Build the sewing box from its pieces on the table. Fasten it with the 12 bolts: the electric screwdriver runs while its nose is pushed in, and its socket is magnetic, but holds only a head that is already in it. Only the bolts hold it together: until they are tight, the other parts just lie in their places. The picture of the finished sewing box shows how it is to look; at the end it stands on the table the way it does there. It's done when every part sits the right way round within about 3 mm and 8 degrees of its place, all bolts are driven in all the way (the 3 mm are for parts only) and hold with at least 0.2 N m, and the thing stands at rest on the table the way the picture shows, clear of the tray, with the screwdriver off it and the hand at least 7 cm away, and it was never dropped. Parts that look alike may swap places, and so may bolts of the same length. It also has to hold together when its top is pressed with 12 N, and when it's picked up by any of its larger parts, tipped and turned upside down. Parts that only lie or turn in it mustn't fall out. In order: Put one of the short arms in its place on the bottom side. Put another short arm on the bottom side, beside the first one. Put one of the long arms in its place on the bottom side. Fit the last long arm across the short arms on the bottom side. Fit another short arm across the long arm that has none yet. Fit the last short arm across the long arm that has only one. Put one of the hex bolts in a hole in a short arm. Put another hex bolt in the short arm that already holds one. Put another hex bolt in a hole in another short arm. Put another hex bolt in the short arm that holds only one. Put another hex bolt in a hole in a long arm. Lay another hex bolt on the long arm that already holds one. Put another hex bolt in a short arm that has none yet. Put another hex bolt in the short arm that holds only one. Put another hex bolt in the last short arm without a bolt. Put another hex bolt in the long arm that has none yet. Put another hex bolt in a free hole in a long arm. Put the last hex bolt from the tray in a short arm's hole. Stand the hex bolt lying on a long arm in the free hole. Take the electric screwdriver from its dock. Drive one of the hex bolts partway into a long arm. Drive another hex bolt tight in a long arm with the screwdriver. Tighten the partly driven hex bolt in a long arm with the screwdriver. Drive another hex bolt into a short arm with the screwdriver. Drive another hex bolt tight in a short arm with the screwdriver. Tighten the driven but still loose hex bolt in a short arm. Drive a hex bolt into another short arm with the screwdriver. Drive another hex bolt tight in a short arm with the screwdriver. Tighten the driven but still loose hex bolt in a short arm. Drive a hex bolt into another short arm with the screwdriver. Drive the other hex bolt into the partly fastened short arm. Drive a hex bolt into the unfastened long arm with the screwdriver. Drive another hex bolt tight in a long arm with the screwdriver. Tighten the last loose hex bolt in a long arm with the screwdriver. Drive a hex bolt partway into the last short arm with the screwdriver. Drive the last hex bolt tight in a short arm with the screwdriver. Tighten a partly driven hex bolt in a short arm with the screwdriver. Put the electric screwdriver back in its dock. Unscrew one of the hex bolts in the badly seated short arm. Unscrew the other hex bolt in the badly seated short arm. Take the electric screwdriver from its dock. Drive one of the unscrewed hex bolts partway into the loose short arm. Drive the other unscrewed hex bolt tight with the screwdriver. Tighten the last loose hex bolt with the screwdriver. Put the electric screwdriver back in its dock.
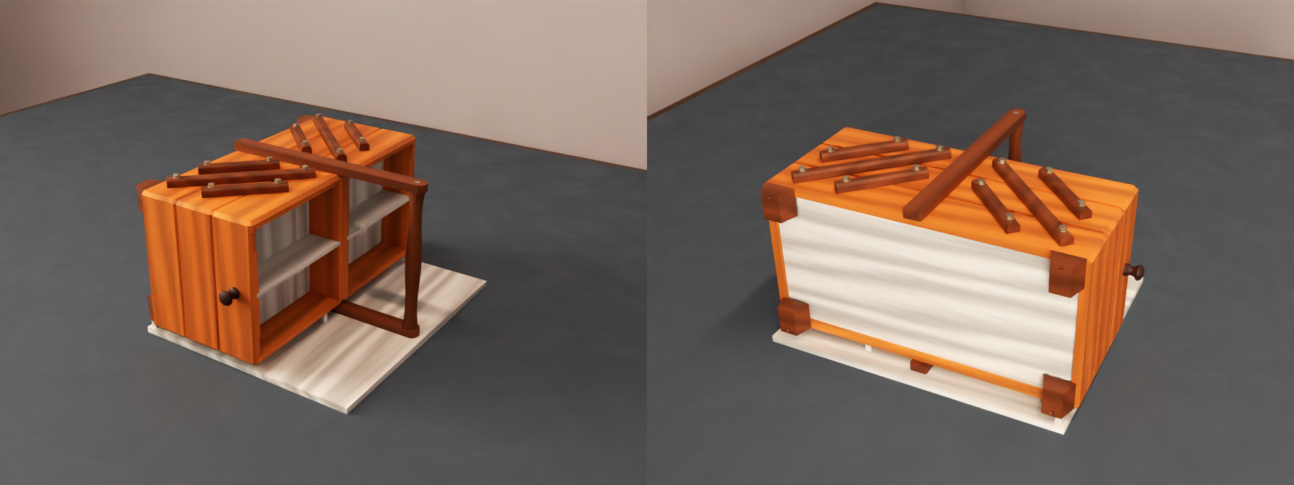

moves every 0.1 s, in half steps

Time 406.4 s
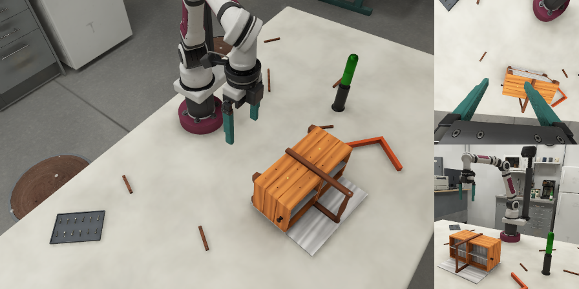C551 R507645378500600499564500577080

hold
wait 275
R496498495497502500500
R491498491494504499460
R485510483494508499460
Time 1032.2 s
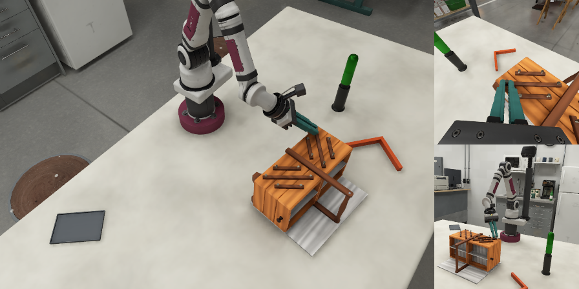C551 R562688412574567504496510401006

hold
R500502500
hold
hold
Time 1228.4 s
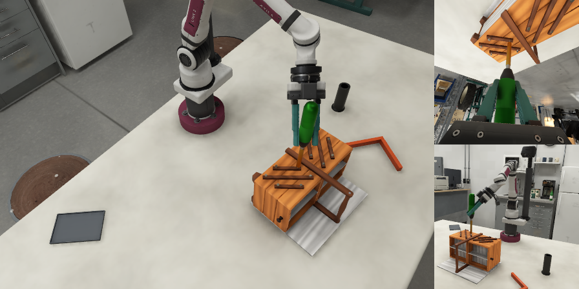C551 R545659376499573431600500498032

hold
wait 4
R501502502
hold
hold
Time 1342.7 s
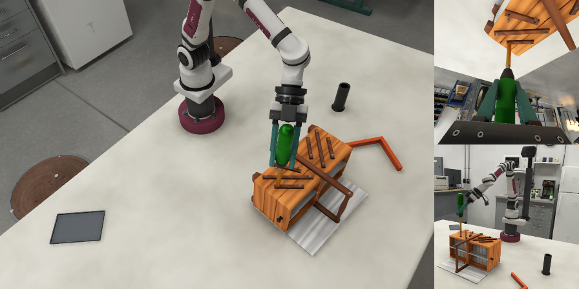C551 R529661363487573433598500481032

hold
hold
R499506498
hold
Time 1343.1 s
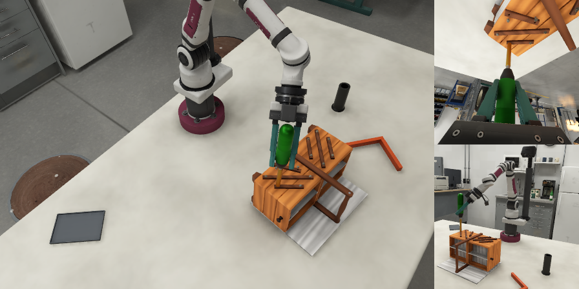C551 R529661363487573433598500481032

hold
hold
hold
hold
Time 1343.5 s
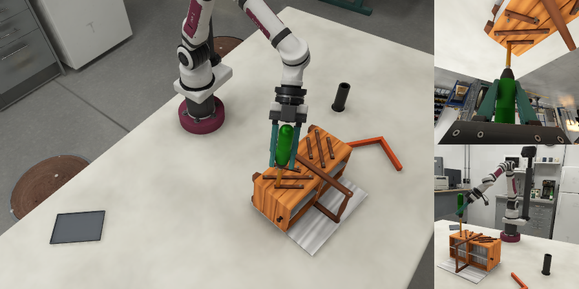C551 R529662363487574434598500481032

hold
hold
hold
hold
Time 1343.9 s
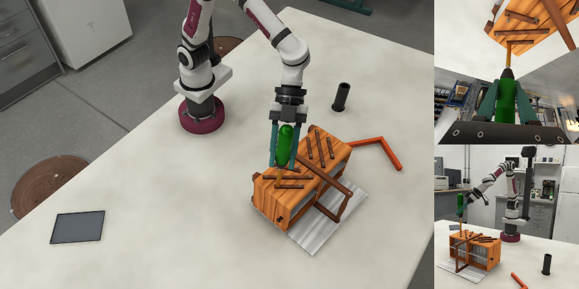C551 R529662363487574434598500481032

hold
hold
hold
hold
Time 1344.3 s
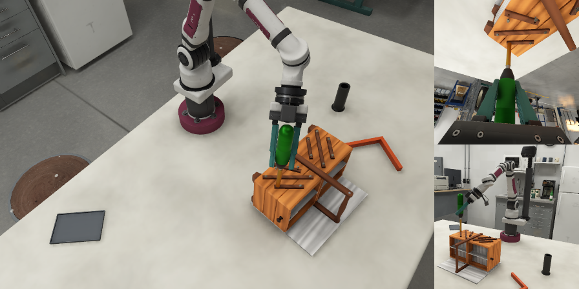C551 R529662363487574434598500481032

hold
hold
hold
hold
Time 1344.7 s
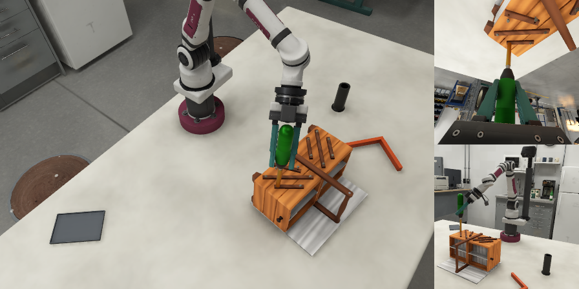C551 R529662363487574434598500481032

hold
hold
hold
hold
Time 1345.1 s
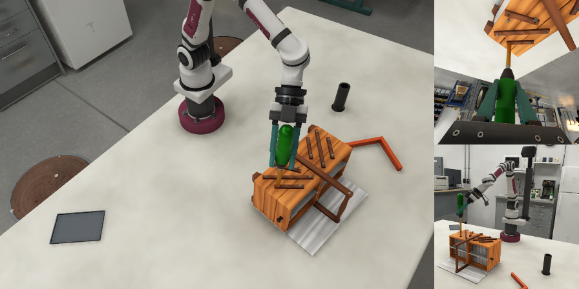C551 R529662363487574434598500481032

hold
hold
hold
hold
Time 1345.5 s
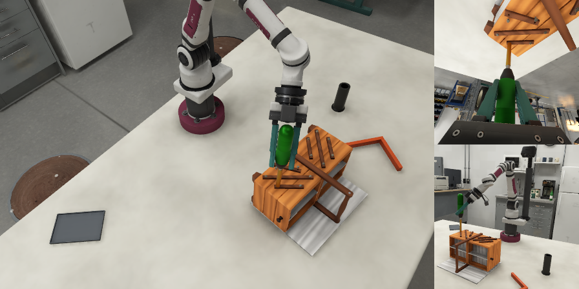C551 R529662363487574434598500481032

hold
hold
hold
hold
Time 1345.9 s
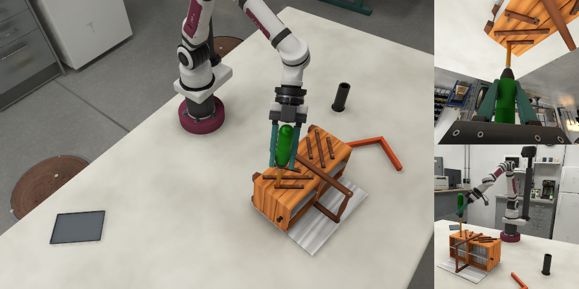C551 R529662363487574434598500481032

hold
R500506500
R499506498
R499506498
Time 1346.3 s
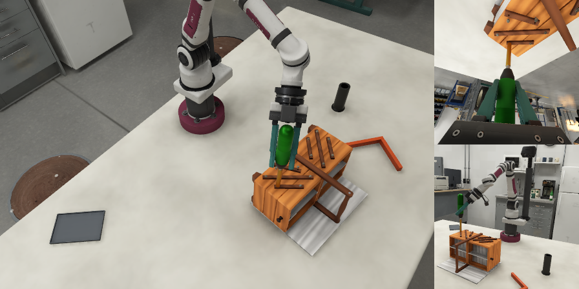C551 R529662363487574434598500481032

hold
hold
hold
hold
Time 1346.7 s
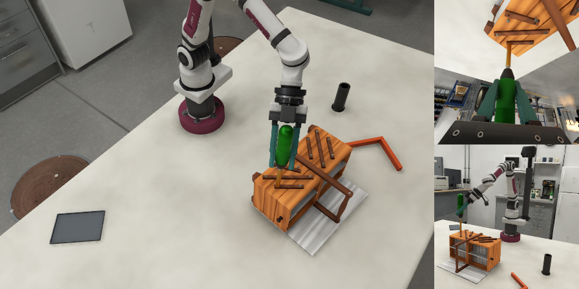C551 R529662363487574434598500481032

hold
hold
hold
hold
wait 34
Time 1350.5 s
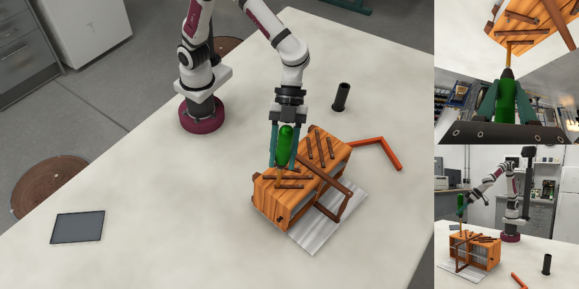C551 R529662363487574434598500481032

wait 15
R497500500
R497492500
R498486501
R498478501
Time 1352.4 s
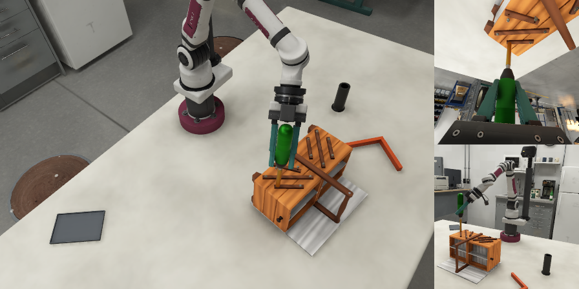C551 R529661363487574434598500481032

R500474500
R502476499
R502480499
R502484499
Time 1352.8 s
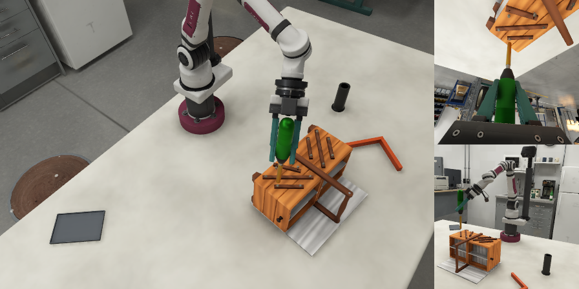C551 R529656363487574434598500481032

hold
hold
hold
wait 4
R500496500
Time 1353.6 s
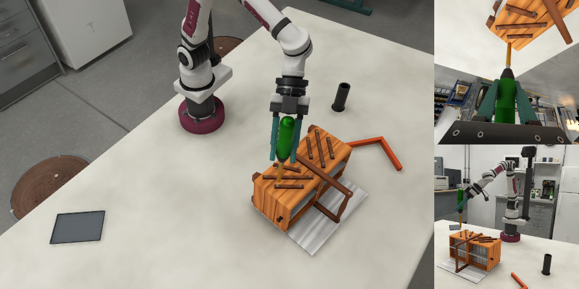C551 R529655362487573433598500481032

R501490502
R505482504499498498500
R515474507496496498500
R532468514495490496500
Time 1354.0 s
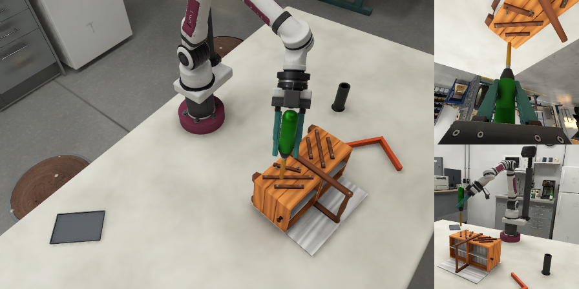C551 R531651363489572432598499483032

R550464521494486495500
R568466530494480495500
R581474540495474494500
R585484550496472495500
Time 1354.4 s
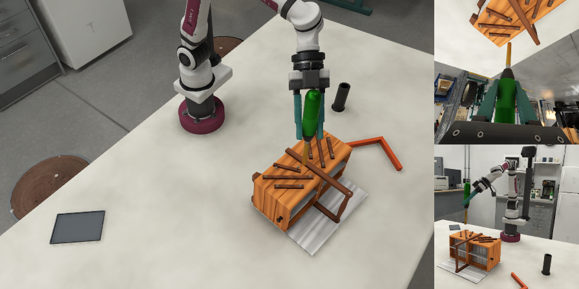C551 R546645371503569428600494499032

R585492557498472497500
R582498562498470497500
R581502565498470497500
R580502570500470497500
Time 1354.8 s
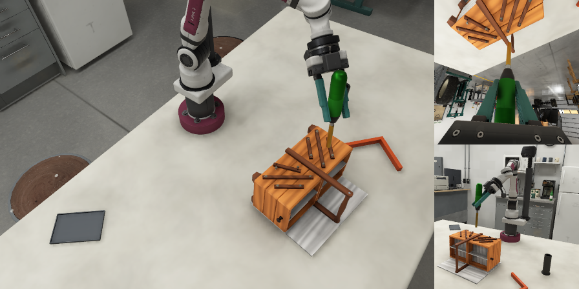C551 R564644384519568429598493519032

R581502575502470499500
R576506578500472500500
R571510582499472498500
R565512584502470499500
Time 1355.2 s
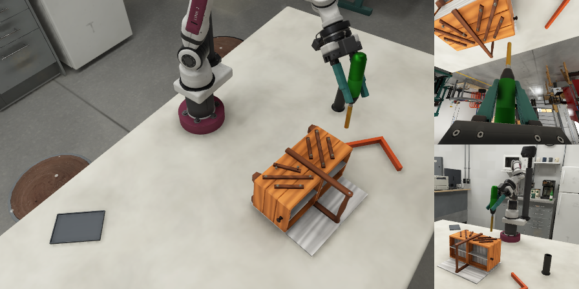C551 R579646401533567433592493539032

R562514586503470500500
R559516588500472500500
R554516592500472500500
R548518594503472500500
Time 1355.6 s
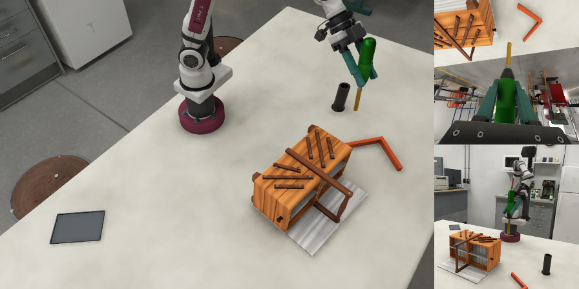C551 R591649420545567441582494556032

R544520594501470502500
R540520597501472502500
R537520596502472503500
R534522599502472503500
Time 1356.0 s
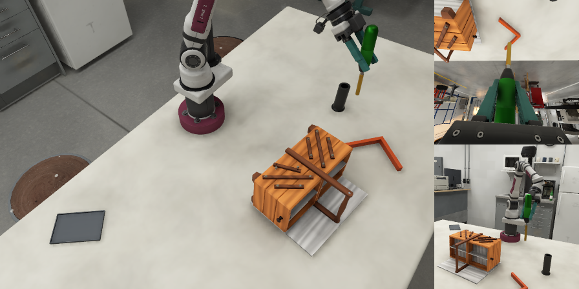C551 R599653441555568451569495572032

R531526601502472503500
R527528602501474504500
R524530598501474504500
R519538588502476506500
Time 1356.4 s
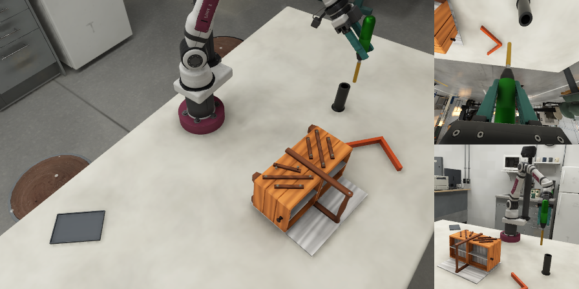C551 R605659462561570462555497583032

R512544575500478507500
R505546558500484507500
R498542541502490506500
R495532521501494504500
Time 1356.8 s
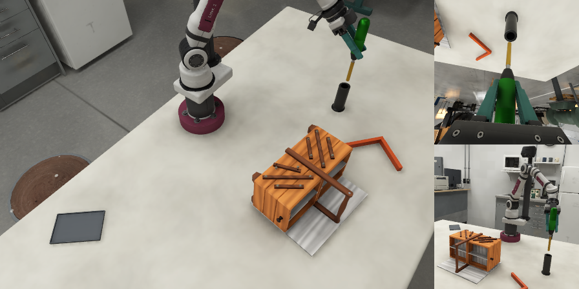C551 R605669473561573468547500588032

R497524507
R498514501
hold
hold
hold
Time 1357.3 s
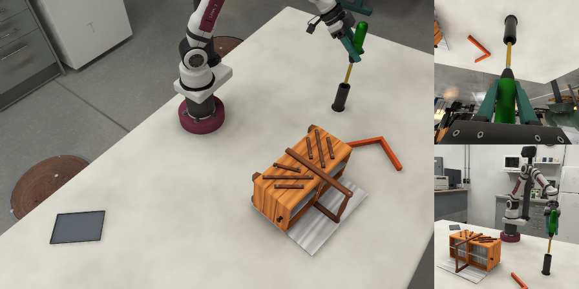C551 R605671473561573468546500589032

hold
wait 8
R500502500
R500508500
R502520499
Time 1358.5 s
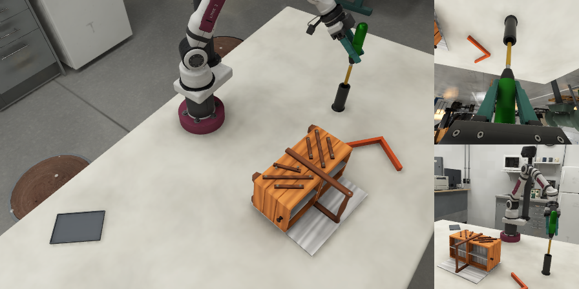C551 R605673473561573468546500589032

R503536498
R500550497
R498558501
R498564501
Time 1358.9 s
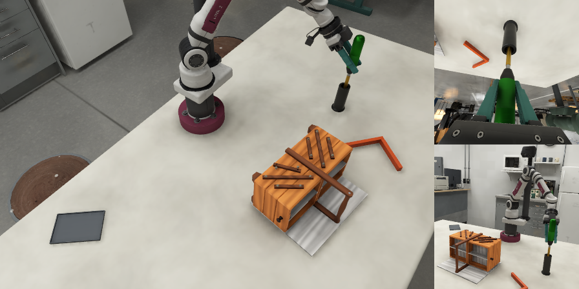C551 R606684473561573468546500589032

R497564500
R497558500
R498544501
R500532500
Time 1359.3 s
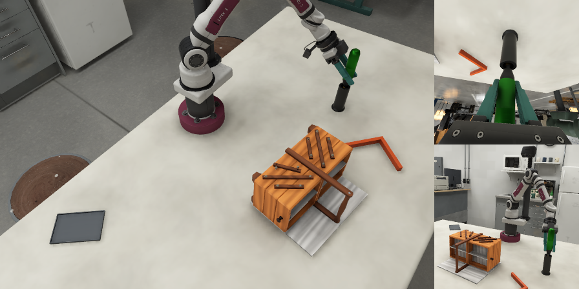C551 R606696473561573468546500589032

R499522498
R499518498
R497512500
R497506500
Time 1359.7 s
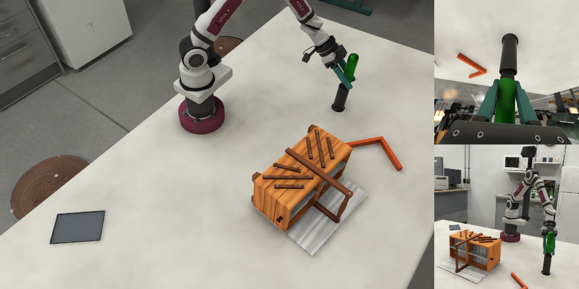C551 R605699473561573469546500589032

R499502498
R499502498
hold
hold
R500502497500500500527
